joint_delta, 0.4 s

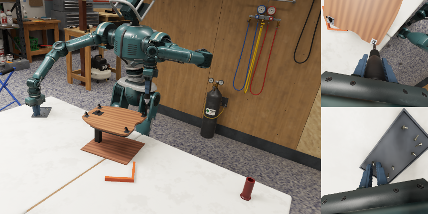R joints 67 42 -105 54 -87 55 102, 517 -383 15, 0 0 -100, -100 -3 0, 12. L joints 92 80 -83 124 -85 97 -22, 350 339 335, 1 1 -100, -92 -40 -1, 35. Torso joints 482. Base. Camera 1405 1003 808, -80 -44 -41, -52 85 10

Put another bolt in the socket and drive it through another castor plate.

R499499500498501500499488 L496504497503496492498486 B500500500
